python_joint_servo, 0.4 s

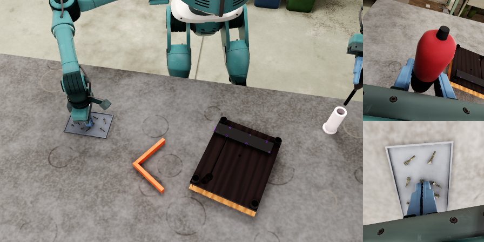R joints 83 73 -89 84 -92 84 -72, 455 -482 775, 0 0 -100, 99 -11 0, 1. L joints 130 74 -116 107 -94 41 19, 565 329 1037, 82 -28 -50, -32 -95 1, 34. Torso joints 253. Base. Camera 1154 -239 1830, -54 6 -84, 10 100 0
right.servo_j([1.446, 1.277, -1.554, 1.469, -1.599, 1.464, -1.261])
right.gripper.move(0.001)
left.servo_j([2.270, 1.299, -2.017, 1.870, -1.635, 0.717, 0.338])
left.gripper.move(0.034)
torso.move(0.253)
base.move(0.000, 0.000, 0.000)

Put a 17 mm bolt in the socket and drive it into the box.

right.servo_j([1.456, 1.280, -1.547, 1.475, -1.595, 1.486, -1.260])
right.gripper.move(0.000)
left.servo_j([2.273, 1.300, -2.017, 1.874, -1.643, 0.721, 0.348])
left.gripper.move(0.010)
